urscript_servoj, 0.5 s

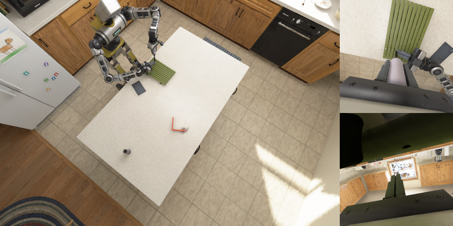R joints 37 31 -61 94 125 -25 100, 457 58 95, 24 97 -10, -97 24 0, 1. L joints 104 22 -87 86 103 -99 61, 462 68 248, -1 -1 -100, -7 -100 1, 34. Torso joints 347. Base. Camera 1066 -690 1364, -13 27 -95, 85 53 4
servoj([0.6463, 0.5377, -1.0643, 1.6391, 2.1853, -0.4297, 1.7427]) # right
rq_move(252) # right
servoj([1.8130, 0.3914, -1.5259, 1.5007, 1.7904, -1.7206, 1.0660]) # left
rq_move(177) # left
set_torso([0.347])
set_base([0.000, 0.000, 0.0000])

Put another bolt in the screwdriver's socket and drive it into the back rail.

servoj([0.6396, 0.5367, -1.0575, 1.6418, 2.1895, -0.4321, 1.7351]) # right
rq_move(255) # right
servoj([1.8056, 0.3925, -1.5303, 1.5079, 1.7820, -1.7126, 1.0694]) # left
rq_move(200) # left
set_base([0.000, 0.000, 0.0003])
